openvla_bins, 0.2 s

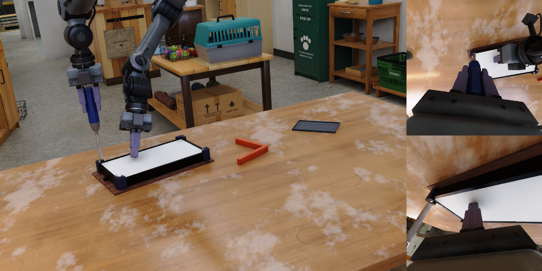R -211 55 1446, -2 98 -20, 95 8 30, 0. L -328 -84 1384, 10 94 34, 98 -15 12, 30. Base. Camera 583, -10 -93 -35

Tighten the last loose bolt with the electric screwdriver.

128 128 128 128 128 128 0 127 131 122 128 128 128 0 128 128 128
